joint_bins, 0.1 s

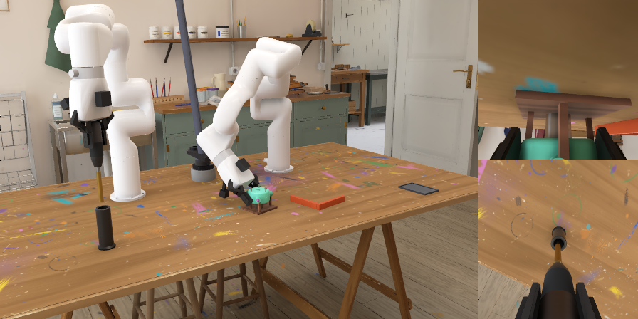R joints 4 -9 -25 113 -4 75 130, 464 -503 304, 0 0 -100, -50 87 0, 34. L joints 31 29 31 123 -78 63 -37, 421 -9 42, 65 32 -69, -44 90 0, 70. Camera 1656 -730 516, -85 46 -24, 48 88 -3

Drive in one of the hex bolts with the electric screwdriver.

128 128 128 127 128 129 128 0 128 128 128 128 128 128 128 172
